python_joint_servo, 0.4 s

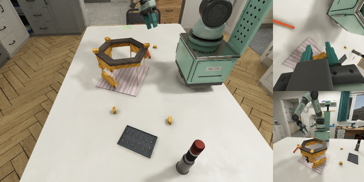R joints 14 28 -30 120 17 64 82, 246 -207 251, -30 35 -89, -58 67 46, 38. Camera 395 648 584, -4 -70 -72, -100 7 -1
arm.servo_j([0.244, 0.490, -0.532, 2.103, 0.304, 1.120, 1.439])
arm.gripper.move(0.038)

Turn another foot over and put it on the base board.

arm.servo_j([0.202, 0.614, -0.619, 2.062, 0.268, 1.071, 1.658])
